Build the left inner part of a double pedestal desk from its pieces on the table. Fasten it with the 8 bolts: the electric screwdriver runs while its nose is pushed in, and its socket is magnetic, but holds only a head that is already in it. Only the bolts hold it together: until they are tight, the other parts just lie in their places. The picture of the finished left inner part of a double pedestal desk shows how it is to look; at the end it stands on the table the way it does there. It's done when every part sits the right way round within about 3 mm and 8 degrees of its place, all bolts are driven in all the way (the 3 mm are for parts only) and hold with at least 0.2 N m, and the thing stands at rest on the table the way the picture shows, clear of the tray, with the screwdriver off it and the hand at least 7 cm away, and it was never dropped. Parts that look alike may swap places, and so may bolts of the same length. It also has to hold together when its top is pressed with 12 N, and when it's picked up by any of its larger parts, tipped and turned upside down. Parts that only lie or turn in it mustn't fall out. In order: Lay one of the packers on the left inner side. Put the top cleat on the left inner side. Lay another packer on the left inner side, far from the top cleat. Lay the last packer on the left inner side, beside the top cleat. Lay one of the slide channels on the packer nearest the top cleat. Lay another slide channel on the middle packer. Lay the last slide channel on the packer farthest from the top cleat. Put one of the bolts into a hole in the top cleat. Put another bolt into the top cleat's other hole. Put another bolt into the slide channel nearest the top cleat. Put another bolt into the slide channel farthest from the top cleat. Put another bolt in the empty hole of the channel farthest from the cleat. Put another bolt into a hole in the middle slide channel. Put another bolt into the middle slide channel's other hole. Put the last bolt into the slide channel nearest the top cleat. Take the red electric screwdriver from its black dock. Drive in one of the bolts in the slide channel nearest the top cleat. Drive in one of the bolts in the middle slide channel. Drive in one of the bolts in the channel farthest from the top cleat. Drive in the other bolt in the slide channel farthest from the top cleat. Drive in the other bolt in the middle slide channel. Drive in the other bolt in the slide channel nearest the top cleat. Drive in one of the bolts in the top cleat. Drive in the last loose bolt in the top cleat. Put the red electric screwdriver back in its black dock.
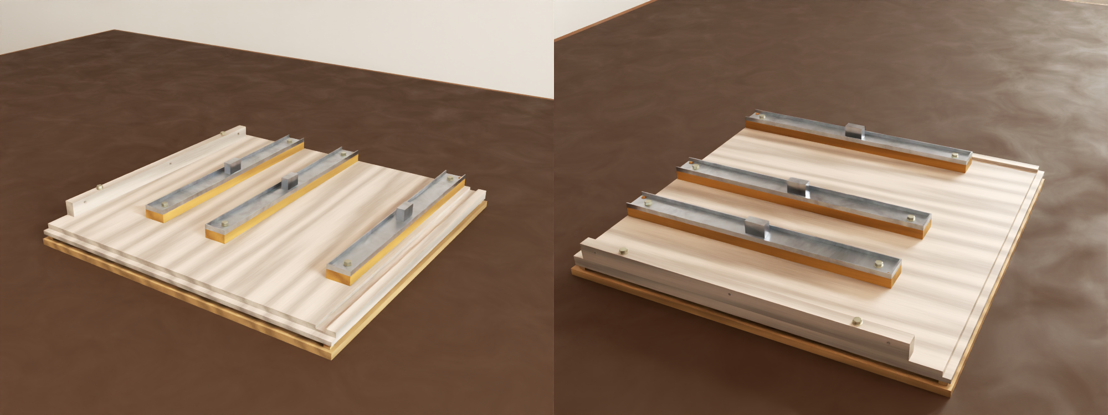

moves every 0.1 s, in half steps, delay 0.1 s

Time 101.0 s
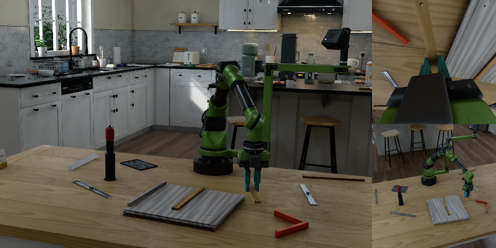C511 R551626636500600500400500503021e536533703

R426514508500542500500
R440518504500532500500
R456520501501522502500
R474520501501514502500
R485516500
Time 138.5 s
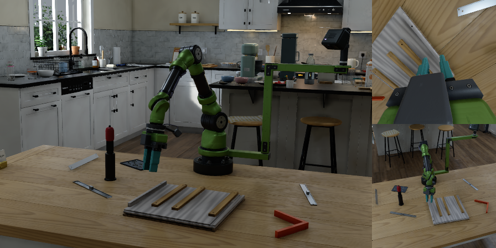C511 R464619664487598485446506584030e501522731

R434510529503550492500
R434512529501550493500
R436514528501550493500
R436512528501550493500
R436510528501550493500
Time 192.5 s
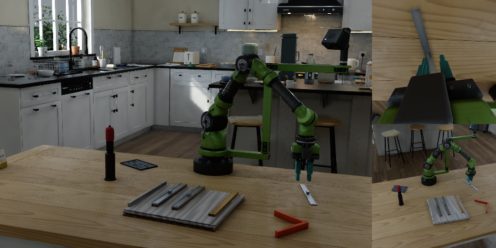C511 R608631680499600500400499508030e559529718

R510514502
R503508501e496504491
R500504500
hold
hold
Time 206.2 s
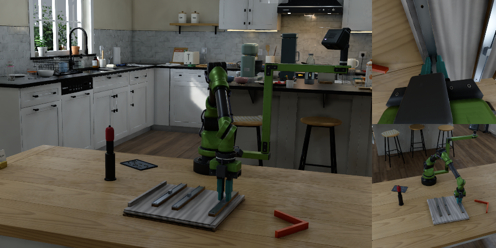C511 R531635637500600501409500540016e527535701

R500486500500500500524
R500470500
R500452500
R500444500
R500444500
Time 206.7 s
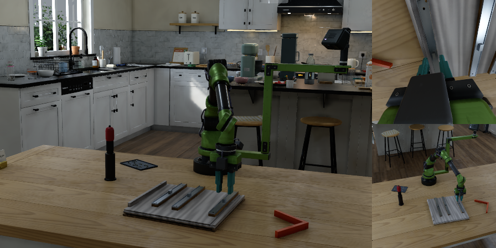C511 R531625637500600500409500540040e527531705

R500458500
R500476500
R500490500
hold
hold
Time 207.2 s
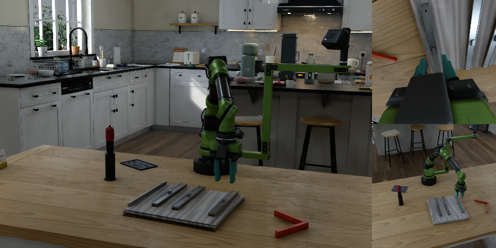C511 R531619637500600501409500540040e527529707

hold
Re513500499
hold
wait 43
R500498500
R498496501
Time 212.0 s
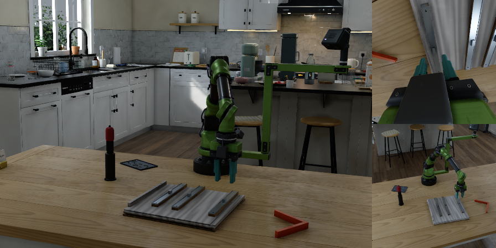C511 R531619637500600501409500540040e529529707

R495492503500502500540
R480488509501508502540
R465484514501514502540
R449486524500520500540
R436490532500526500533
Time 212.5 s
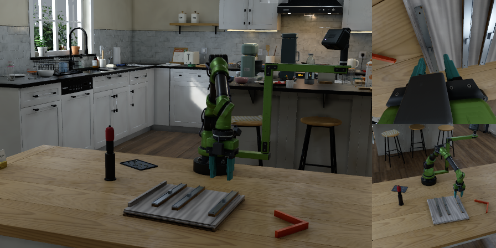C511 R527616638500600501411499545055e528528709

R424496540500532500500
R418500547500536500500
R417502554500536500500
R419504558500536500500
R422504560502538499500
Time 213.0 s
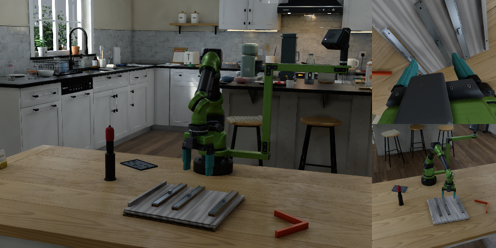C511 R505615652500600500431500572088e521522719

R426502563502540499500
R429500566500540500500
R435502568500540500500
R436506572501540502500
R439508573501542502500
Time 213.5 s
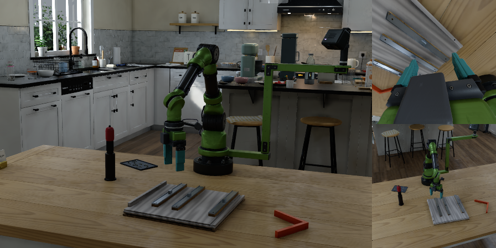C511 R485616670501600500463500593088e518518728

R442508575502544499500
R446506578502544499500
R448508584500544500500
R450510587501546502500
R454506586501548502500
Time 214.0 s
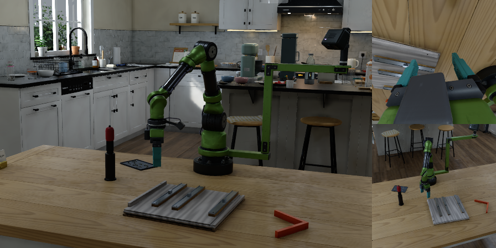C511 R470618692501600500505500600088e516516735

R457504582500548500500
R458506581500550500500
R460508585502550499500
R464512589502552499500
R469514594500554500500
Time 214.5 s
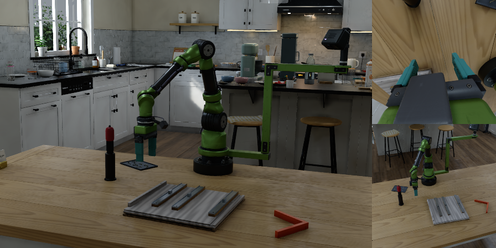C511 R460620712501600500546500589088e514515740

R471512595501552502500
R475510593503552501500
R480510591502552499500
R485512591500554500500
R486512593500554500500
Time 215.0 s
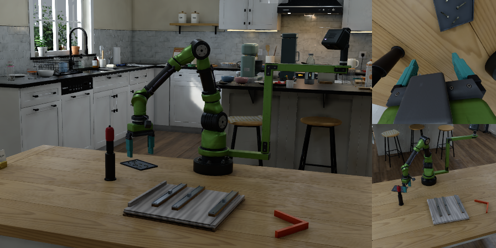C511 R452623738501600500583499555088e511515742

R488510594500554500500
R491510595501552502500
R495514597503552501500
R500518595502552499500
R506518590500550500500
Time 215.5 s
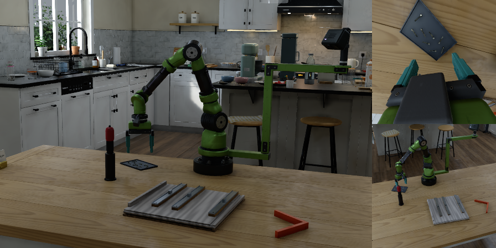C511 R450627767501600500600499502088e501518744

R509518575500542500500
R508516560500534500500
R506510541502524499500
R505506524503514501500
R503502512501506502500
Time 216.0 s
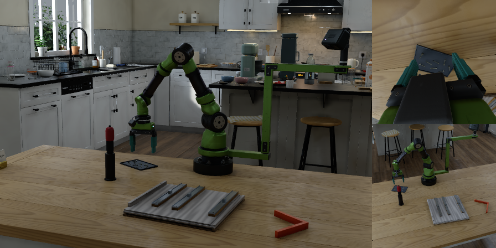C511 R452631783501600499595499469088e494521747

hold
hold
hold
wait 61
R500498500
R502492499
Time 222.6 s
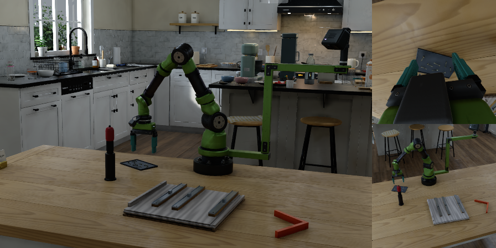C511 R452631784500600499595500468088e494521747

R504488498500496500460
R506484493500488500460
R509484487502478499460
R514488482502466499460
R517494479503456501466
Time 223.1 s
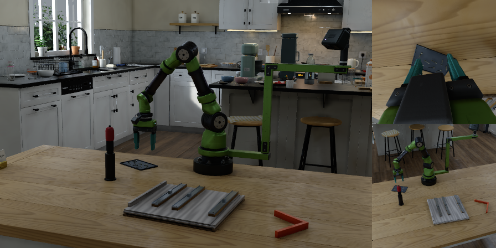C511 R454627782500600500598500480057e499518747

R521500475503450501500
R522504472503446501500
R520504473503444501500
R517504475503444501500
R512504474502444499500
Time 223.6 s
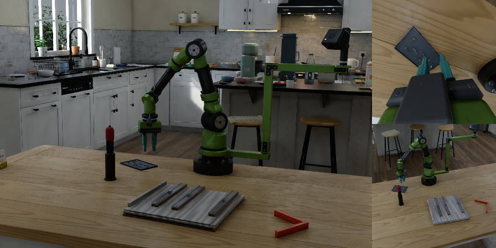C511 R460628775498600503594501535031e510514751

R508504474502444499500
R505504478501444502500
R495506480501444502500
R481510482503444501500
R467516487503448501500
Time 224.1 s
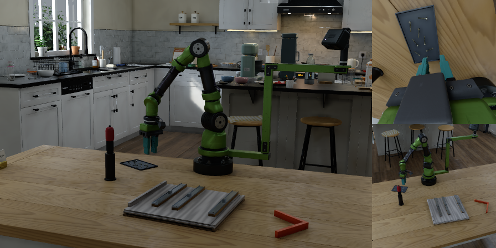C511 R460629769496600503567501575031e512514752

R458522491503454501500
R455526494501462502500
R461526496500472500500
R471520498500482500500
R484514499501490502500
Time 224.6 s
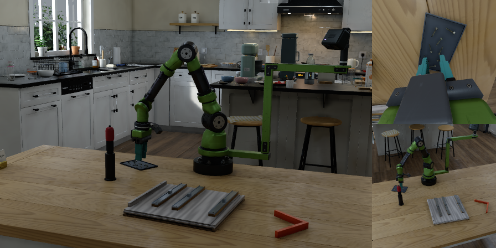C511 R449636767495600502535500594031e498519748

hold
R500502500
hold
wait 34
R499504498500500500480
R499512498
